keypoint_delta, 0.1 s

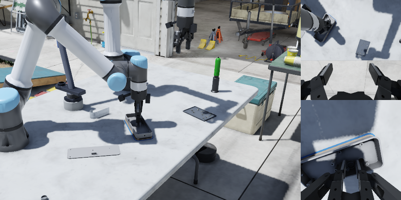R -39 717 1446, 0 100 0, 4 0 100, 25. L 161 399 1528, 0 100 0, 56 0 83, 85. Camera 758, 1 40 92, 100 -2 0

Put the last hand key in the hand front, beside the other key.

R500486500 L500500500
